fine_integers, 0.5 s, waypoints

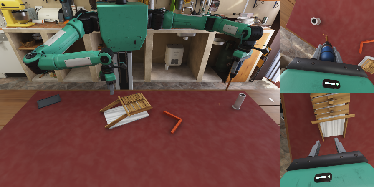R 461 -151 194, 0 0 -100, 98 19 0, 51. L 570 589 289, -1 -1 -100, 29 -96 0, 36. Base. Camera 1194 -165 700, -77 21 -60, 25 97 1
46138,-15091,19439,-20018,-24199,45,5054,56963,58899,28901,31034,4530,-161,3633,0,0,0

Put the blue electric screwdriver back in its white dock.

46170,-15104,19471,-20017,-24195,37,5053,60528,69280,29228,31029,4533,-126,2627,3,3,2
